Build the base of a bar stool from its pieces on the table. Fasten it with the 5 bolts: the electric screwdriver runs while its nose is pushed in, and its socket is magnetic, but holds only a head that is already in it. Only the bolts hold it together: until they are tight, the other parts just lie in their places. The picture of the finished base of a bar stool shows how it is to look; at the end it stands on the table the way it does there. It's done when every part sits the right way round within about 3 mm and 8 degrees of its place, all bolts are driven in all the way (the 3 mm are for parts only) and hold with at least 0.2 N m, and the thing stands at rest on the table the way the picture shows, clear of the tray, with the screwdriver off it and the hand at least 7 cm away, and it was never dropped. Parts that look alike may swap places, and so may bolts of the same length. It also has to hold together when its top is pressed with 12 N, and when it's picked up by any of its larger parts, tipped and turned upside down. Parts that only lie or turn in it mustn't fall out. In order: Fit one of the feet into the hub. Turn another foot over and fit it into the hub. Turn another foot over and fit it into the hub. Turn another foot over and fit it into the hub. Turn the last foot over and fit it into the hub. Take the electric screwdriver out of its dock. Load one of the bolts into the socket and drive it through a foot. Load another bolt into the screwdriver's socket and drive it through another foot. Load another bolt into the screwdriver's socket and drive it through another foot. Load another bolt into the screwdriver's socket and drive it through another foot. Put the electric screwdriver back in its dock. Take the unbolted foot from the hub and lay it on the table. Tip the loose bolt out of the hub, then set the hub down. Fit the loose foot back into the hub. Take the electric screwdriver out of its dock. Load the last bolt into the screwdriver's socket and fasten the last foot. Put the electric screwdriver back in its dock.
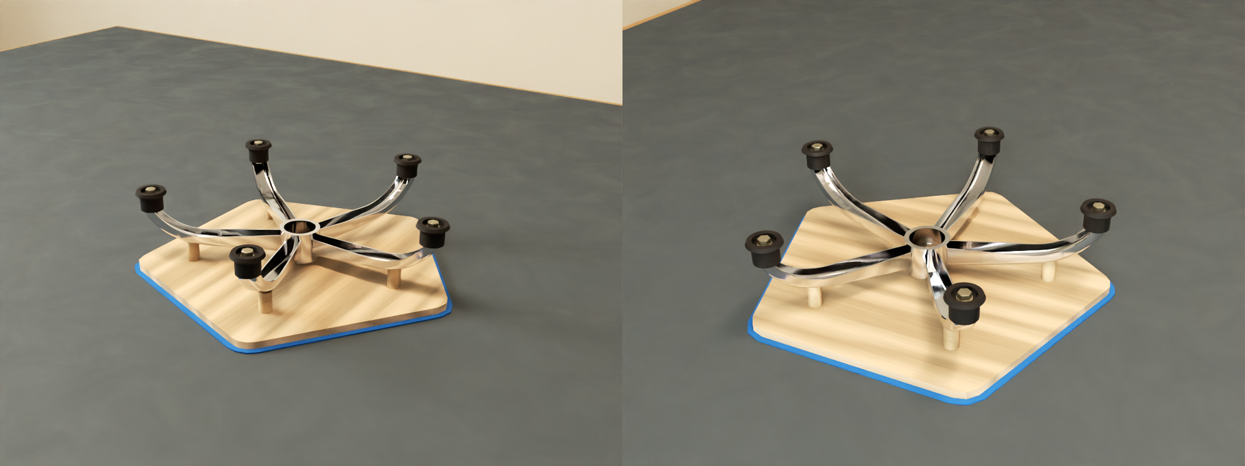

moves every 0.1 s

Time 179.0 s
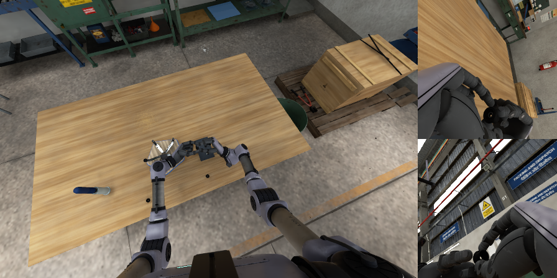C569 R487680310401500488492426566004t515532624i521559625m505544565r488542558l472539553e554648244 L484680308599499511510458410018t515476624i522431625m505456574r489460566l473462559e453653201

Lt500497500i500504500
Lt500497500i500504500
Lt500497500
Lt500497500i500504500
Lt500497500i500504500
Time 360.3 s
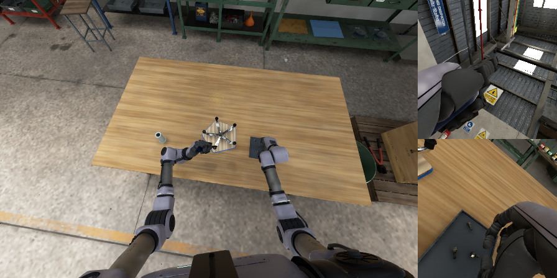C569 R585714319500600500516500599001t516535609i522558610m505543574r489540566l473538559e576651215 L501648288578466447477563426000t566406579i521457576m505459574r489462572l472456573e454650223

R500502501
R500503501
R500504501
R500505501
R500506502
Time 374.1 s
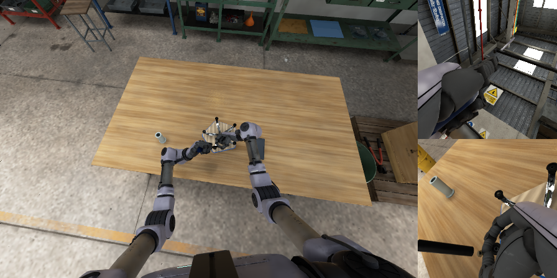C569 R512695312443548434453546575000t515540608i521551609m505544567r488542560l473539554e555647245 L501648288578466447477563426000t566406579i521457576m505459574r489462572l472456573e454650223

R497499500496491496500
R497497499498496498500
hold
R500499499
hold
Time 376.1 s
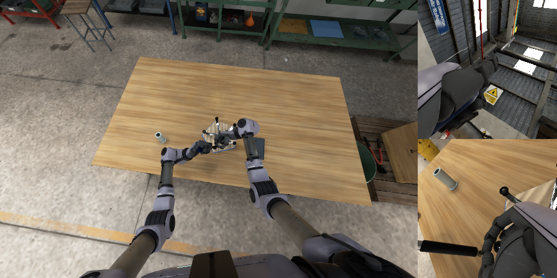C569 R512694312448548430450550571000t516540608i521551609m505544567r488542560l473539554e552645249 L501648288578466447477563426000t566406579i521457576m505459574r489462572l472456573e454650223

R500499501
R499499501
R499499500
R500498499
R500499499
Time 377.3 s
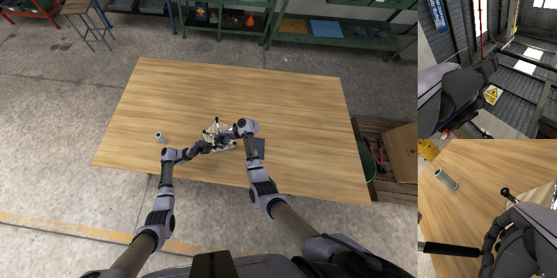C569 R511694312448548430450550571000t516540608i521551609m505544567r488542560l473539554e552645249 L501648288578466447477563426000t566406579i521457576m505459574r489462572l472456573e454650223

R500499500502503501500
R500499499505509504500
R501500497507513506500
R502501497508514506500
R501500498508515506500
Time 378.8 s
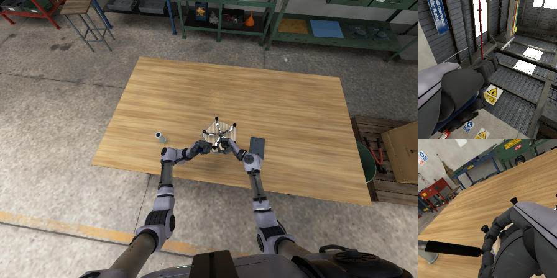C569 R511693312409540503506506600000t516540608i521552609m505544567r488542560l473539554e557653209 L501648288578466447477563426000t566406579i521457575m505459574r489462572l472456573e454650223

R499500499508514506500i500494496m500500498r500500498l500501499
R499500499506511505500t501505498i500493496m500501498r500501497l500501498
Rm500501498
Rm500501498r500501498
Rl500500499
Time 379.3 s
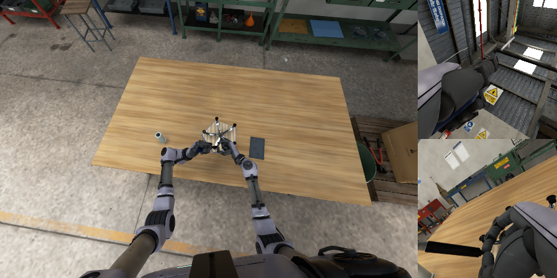C569 R511693313408535516518500598000t515540608i521551610m505545564r488543556l472540552e555653203 L501648288578466447477563426000t566406579i521457575m505459574r489462572l472456573e454650223

hold
hold
hold
hold
Rl500501500
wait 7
Ri499493495
hold
hold
hold
R500500500
R501501500
R503502501
R506504502
R508504503
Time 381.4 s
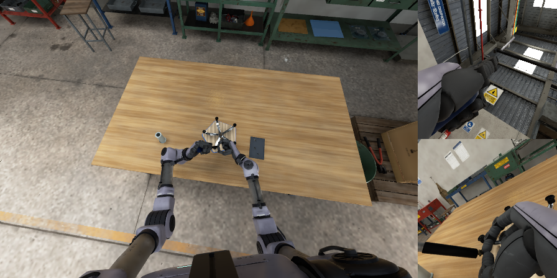C569 R512694313408535516517500598000t515540608i521551610m505545563r488543556l472541551e557653204 L501648288578466447477563426000t566406579i521457575m505459574r489462572l472456573e454650223

R508504503
R505503502
R502502501
hold
R500500500
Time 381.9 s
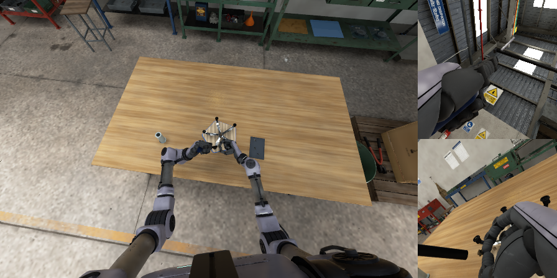C569 R514695314408535516517500598000t515540608i521551610m505545563r488543556l472541551e559653205 L501648288578466447477563426000t566406579i521457575m505459574r489462572l472456573e454650223

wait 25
Rt501505498
hold
hold
hold
hold
R500500500501500500500
R500500500503499500500
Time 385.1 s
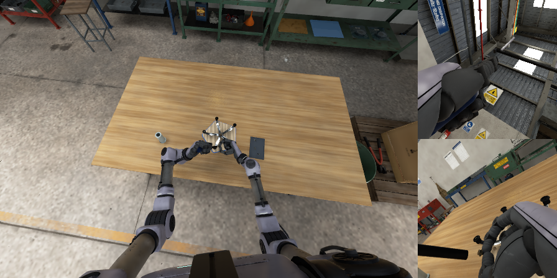C569 R514695314408535516517500598000t515540608i521551610m505545563r488543556l472541551e559653205 L501648288578466447477563426000t566406579i521457575m505459574r489462572l472456573e454650223

R500500501505497500500
R500500502508495500500
R501500502509495500500
R501500502508495500500
R500500501506497500500
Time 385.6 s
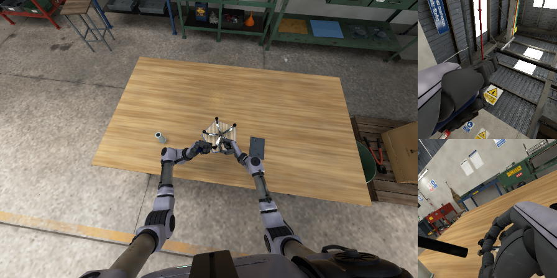C569 R514695314407533514510487599000t515540608i521551610m505545563r488543556l472541551e565653209 L501648288578466447477563426000t566406579i521457575m505459574r489462572l472456573e454650223

hold
hold
hold
hold
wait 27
R500500500498497499500
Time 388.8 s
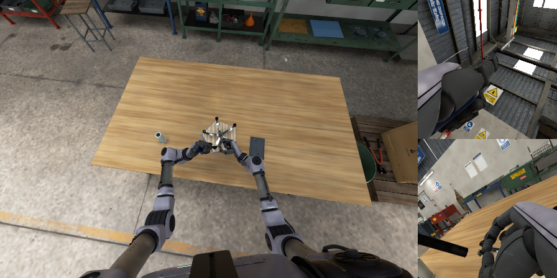C569 R514695314406533514509484598000t515540608i521551610m505545563r488543556l472541551e565653210 L501648288578466447477563426000t566406579i521457575m505459574r489462572l472456573e454650223

R499499500496494497500
R499498501494490496500
R499499501492487494500
R499500502491486493500
R499500502491486493500
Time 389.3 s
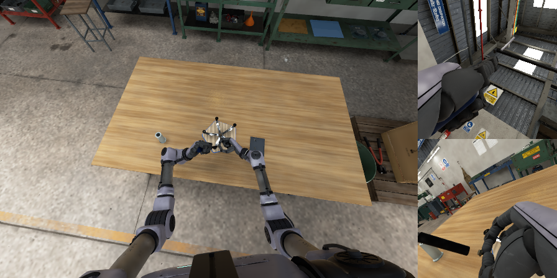C569 R514695314408540496493494600000t515540608i521551610m505545563r488543556l472541551e565653216 L501648288578466447477563426000t566406579i521457575m505459574r489462572l472456573e454650223

R498499502491485493500
R498499501491485493500
R498499501490485493500
R499500501490486493500
R498499502491485493500
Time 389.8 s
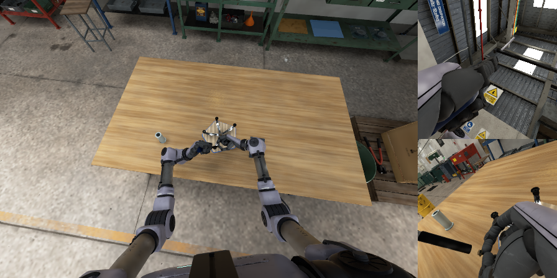C569 R513696313420547462465516592000t515540608i521551610m505545563r488543556l472541551e563652229 L501648288578466447477563426000t566406579i521457575m505459574r489462572l472456573e454650223

R497499501491485493500
R497500501491485493500
R497501501491485493500
R497500501491486493500
R497499501492487494500
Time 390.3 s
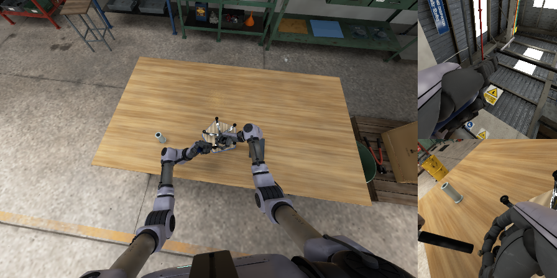C569 R512696312440547435446535576000t515540608i521551610m505545563r488543556l472541551e557647246 L501648288578466447477563426000t566406579i521457575m505459574r489462572l472456573e454650223

R497497500494491495500
R498496500
R499497500500499499500
R500499500500499500500
hold
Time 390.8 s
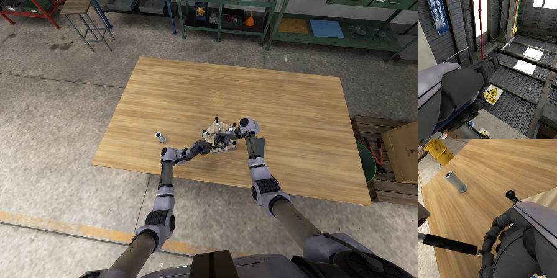C569 R512694312448546428441542569000t515540608i521551610m505545563r488543556l472541551e554644251 L501648287578466447477563426000t566406579i521457575m505459574r489462572l472456573e454650223

hold
hold
hold
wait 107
Ri500493494
hold
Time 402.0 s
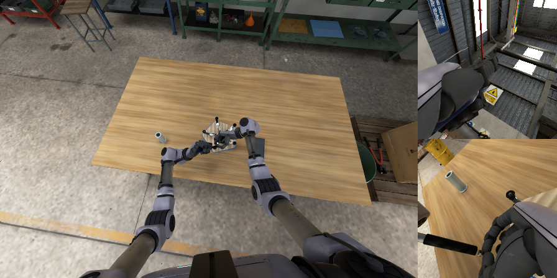C569 R512694312448546428441542569000t515540608i521551610m505545563r488543556l472541551e554644251 L501648288578466447477563426000t566406579i521457575m505459574r489462572l472456573e454650223

hold
hold
hold
hold
hold
hold
hold
hold
hold
hold
hold
hold
hold
hold
hold
hold
hold
hold
hold
hold
hold
Rt502505498
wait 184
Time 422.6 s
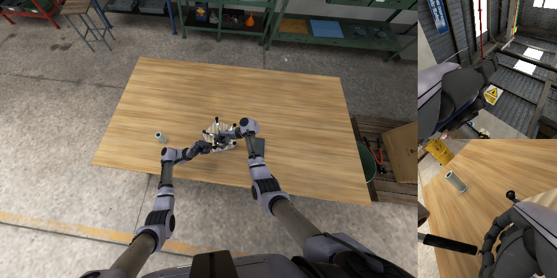C569 R512694312448546428441542569000t515540608i521551609m505545563r488543556l472541551e554644251 L501648288578466447477563426000t566406579i521457575m505459574r489462572l472456573e454650223

Rt503505498
hold
hold
Rt502505498
Ri500493495
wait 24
Rt501505498
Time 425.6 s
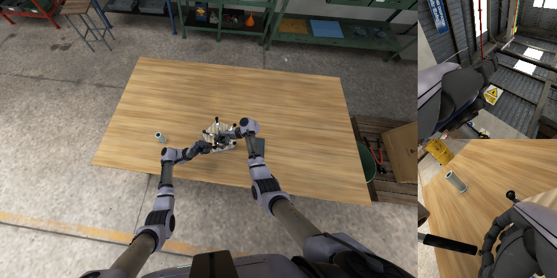C569 R512694312448546428441542569000t516540608i521551609m505545563r488543556l472541551e554644251 L501648288578466447477563426000t566406579i521457575m505459574r489462572l472456573e454650223

hold
hold
hold
hold
R500500500501501500500
R499500500503504501500
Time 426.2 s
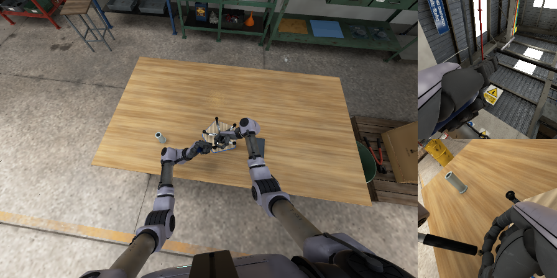C569 R512694312447546429442541570000t516540608i521551609m505545563r488543556l472541551e554644251 L501648288578466447477563426000t566406579i521457575m505459574r489462572l472456573e454650223

R500499500505507502500
R500499499507509503500
R500500499507510503500
R500500499506509503500
R500499499504506502500
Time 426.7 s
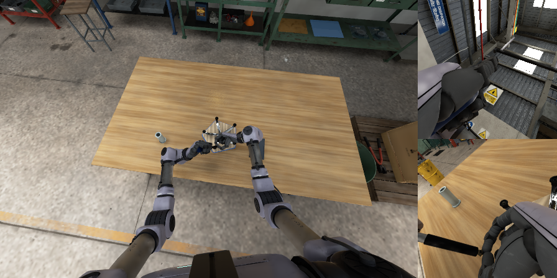C569 R511694312435551444452530583000t516540608i521551609m505545563r488543556l472541551e557649240 L501648288578466447477563426000t566406579i521457575m505459574r489462572l472456573e454650223

R500499500502503501500
hold
hold
hold
R500500500
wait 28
R499499500
hold
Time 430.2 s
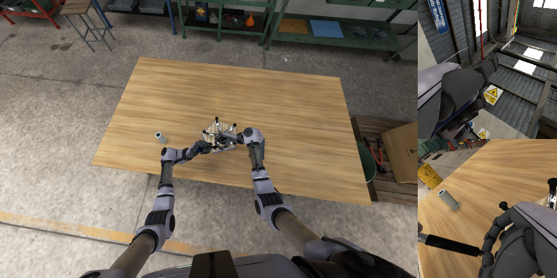C569 R511694312433551445453529584000t516540608i521551609m505545563r488543556l472541551e557650238 L501648288578466447477563426000t566406579i521457575m505459574r489462572l472456573e454650223

R499498500
hold
hold
R499500500499497499500
R500500500497494498500
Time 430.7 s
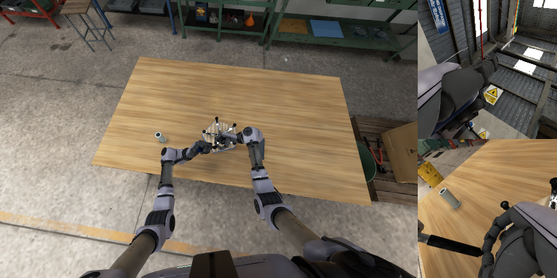C569 R511694312436551443451530582000t516540608i521551609m505545563r488543556l472541551e557649239 L501648287578466447477563426000t566406579i521457575m505459574r489462572l472456573e454650223

R500499501497494498500
R501499501
R501500500502503501500
R501501499505510504500
R500501498506513505500 Li500500496
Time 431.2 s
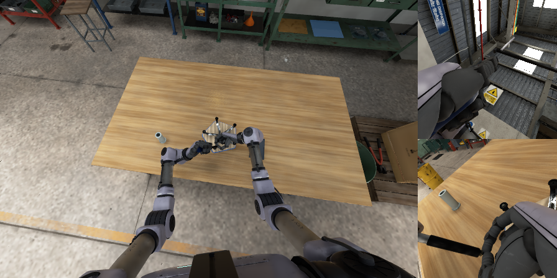C569 R511694312432551447455527585000t516540608i521551609m505545563r488543556l472541551e557649238 L501648288578466447477563426000t566406579i521457575m505459574r489462572l472456573e454650223

R500501498506511504500
R500500500502504502500
R500499501498496499500
R499498502496493497500
R499498500497494497500
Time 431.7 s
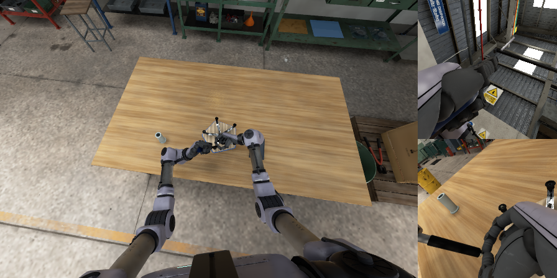C569 R511693312432551448455527585000t516540608i521551609m505545563r488543556l472541551e558650236 L501648288578466447477563426000t566406579i521457575m505459574r489462572l472456573e454650223

Ri500494495
R500500499499499500500t501505498
hold
Rt500503499i499495496
Rt500502499i500496497m500499501r500499501l500499501 Lr500499495
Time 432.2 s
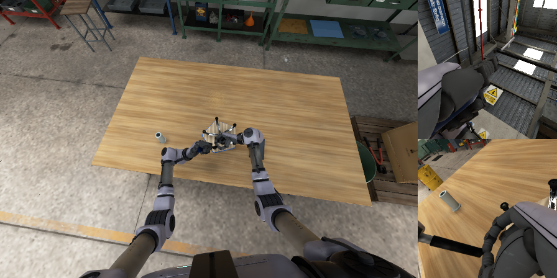C569 R511693312433551446454528584000t515540608i521551609m505545563r488543556l472541551e557650237 L501648288578466447477563426000t566406579i521457575m505459574r489462572l472456573e454650223

Rm500499502r500499502l500499502
Rm500499503r500499503l500499502 Lm500499495
hold
hold
Rm500500501
Rl500499501
hold
hold
hold
hold
Rt501503499
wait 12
R500501500
Rt500501500i500499499
Rt500499500i500501500
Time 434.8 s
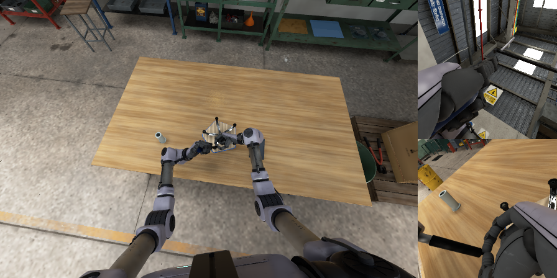C569 R511693312433551446454528584000t515539608i521551609m505544567r488542559l473539554e557650237 L501648288578466447477563426000t566406579i521457575m505459574r489463571l472456573e454650223

R499500500
Ri500501500
Rt500498500i500501500
Rt500497500i500503500
Rt500496500i500505500m500500501r500500501
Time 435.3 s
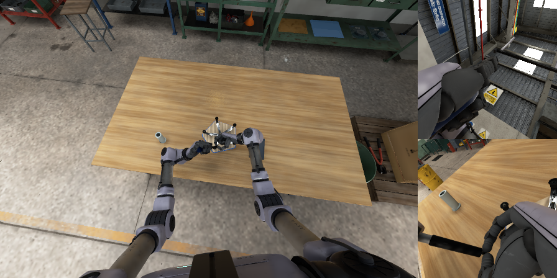C569 R510693312433551446454528584000t515537608i521553609m505544567r488542559l473539554e557650237 L501648288578466447477563426000t566406579i521457575m505459574r489463571l472456573e454650223

Ri500505500m500500504r500499504l500499503
Rt500499500m500500505r500499505l500499504
Rm500500505r500499505l500499504
hold
Rm500500502
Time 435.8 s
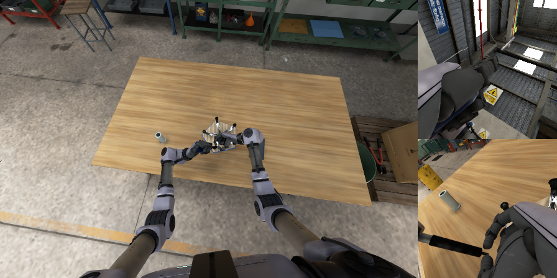C569 R510693312433551446454528584001t515535608i522558609m505544572r489540565l473537558e557650237 L501648288578466447477563426000t566406579i521457575m505459574r489463571l472456573e454650223

Rr500500501l500500501
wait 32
R501500501 L499500500
R502499502 L496500500500500501500
R504499503 L490500500499499502500
R507498506 L479500499497498504500
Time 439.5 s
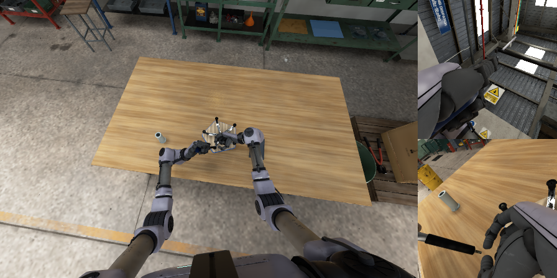C569 R512693313433551446454528584001t515535608i522558609m505544574r489540566l473537559e558650238 L498648288579466449477561424000t566406579i521457575m505459574r489463571l472456573e453650222

R510496508501502501500 L468501498495497505500
R509494507503506502500 L458502499494496507500
R507495504504510503500 L452503499493496508500i500500496
R502495500505513504500 L449503499492496509500
R500495497505516505500 L448503499492495509500
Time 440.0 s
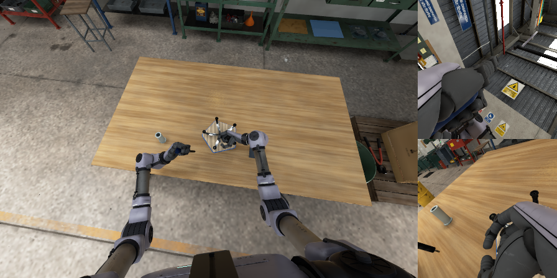C569 R515690316423550461467521592001t515535608i522558609m505544574r489540566l473537559e563651233 L474650288587472458475547416000t566406579i521457575m505459574r489463571l472456573e434651213

R498495495506517506500 L447502499492495509500
R498495495506517506500 L446501498492495509500
R497495496506517506500 L445500498493496508500
R497494496506517506500 L446501499493496508500
R496494496506517506500 L446502501492495509500
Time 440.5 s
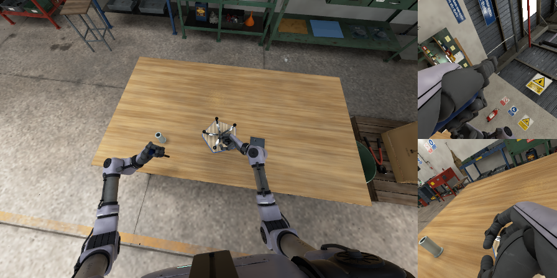C569 R514687315411544492495508600001t515535608i522558609m505544574r489540566l473537559e561653215 L446651288594482470476530408000t566406579i521457575m505459574r489463571l472456573e410644206

R496495495506516506500 L447502501492495509500
R497496496506515506500 L454500501493496507500
R499496498505513505500 L463499501494497506500
R499497499503508503500 L477499501496498504500
R499499499502504501500 L487500501498499503500
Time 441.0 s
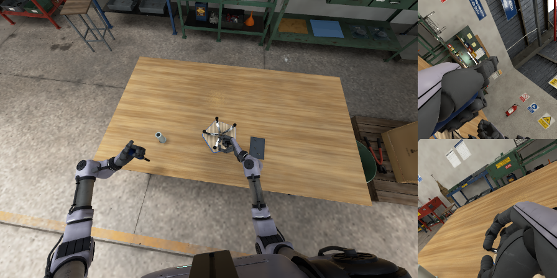C569 R512685314408537515517500599001t515535608i522558609m505544574r489540566l473537559e555653202 L426652288597489477479517404000t566406579i521457575m505459574r489463571l472456573e395635203

R500500500501502501500 L494500501
hold
hold
hold
hold
B500499499
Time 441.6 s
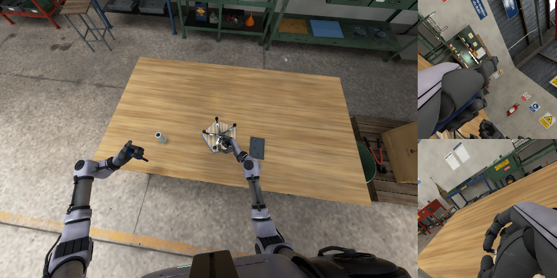C569 R512685314408536517518500598001t515535608i522558609m505544574r489540566l473537559e554653202 L425652288597490477479517404000t566406579i521457575m505459574r489463571l472456573e394634204

B501493497
B502483494
B503473490
B504464486
B504455483
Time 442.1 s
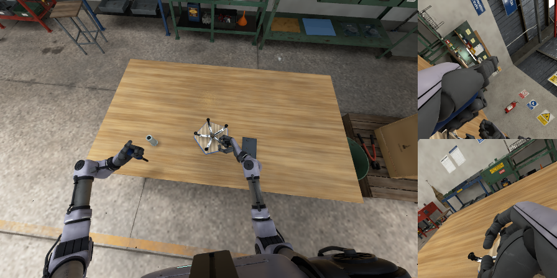C569 R513686315408536517518500598001t515535608i522558609m505544574r489540566l473537559e553654202 L426653289597490477479517404000t566406579i521457575m505459574r489463571l472456573e392636204

L501500501500500501500 B505447480
B506441478
B506437476
B506432474
B506429473
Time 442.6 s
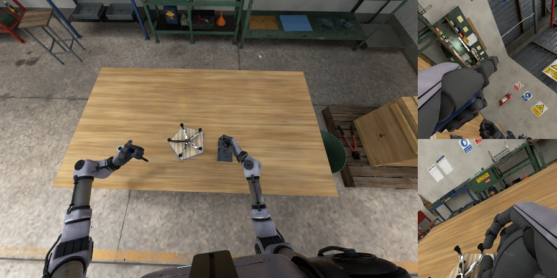C569 R520685318408536517518500598001t515535608i522558609m505544574r489540566l473537559e559653205 L433652293597490477479517404000t566406579i521457575m505459574r489463571l472456573e398635206

B506429473
B506430473
B506434474
B506437476
B506441478
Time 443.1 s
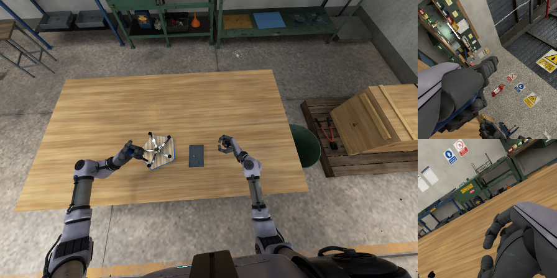C569 R519684310408536517518500598001t515535608i522558609m505544574r489540566l473537559e558652197 L432652285597490477478517404000t566406579i521457575m505459574r489463571l472456573e397634198

B505446479
B504455482
Li500500496 B504464486
R497500499 B503473490
B502483493
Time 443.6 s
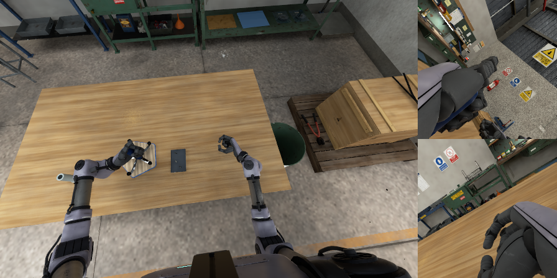C569 R514683313408536517518500598001t515535608i522558609m505544574r489540566l473537559e555651201 L427651288597490477479517404000t566406579i521457575m505459574r489463571l472456573e394633203

Lm500499495 B501492497
hold
hold
hold
hold
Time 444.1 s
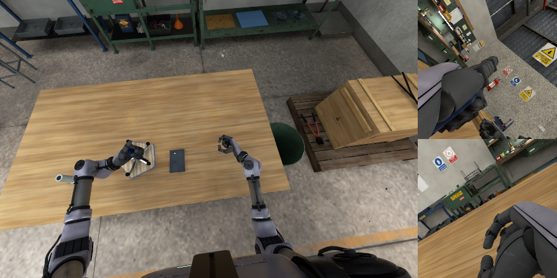C569 R512684313408536515516500599001t515535608i522558609m505544574r489540566l473537559e556652201 L426651287597490479480517403000t566406579i521457575m505460574r489463571l472456573e395633201

hold
hold
hold
hold
hold
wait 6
